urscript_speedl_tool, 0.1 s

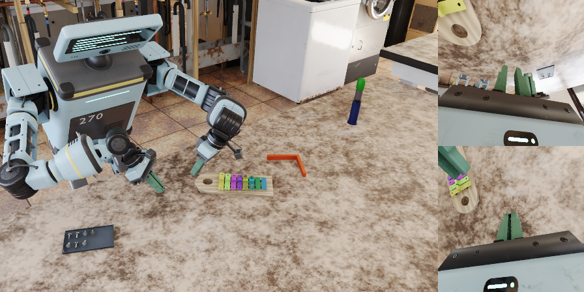R -169 810 1047, 57 82 -2, -21 12 -97, 4. L -55 766 1089, -47 88 1, -39 -20 -90, 16. Base. Camera 915, 1 53 85, 100 -3 0

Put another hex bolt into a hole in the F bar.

speedl(in_tool([0.074, -0.085, 0.027, 0.10, 0.27, -0.55]), a=5) # right
rq_move(255) # right
speedl(in_tool([-0.055, 0.083, 0.015, -0.07, -0.25, 0.20]), a=5) # left
rq_move(218) # left
set_base([0.000, 0.000, 0.00])
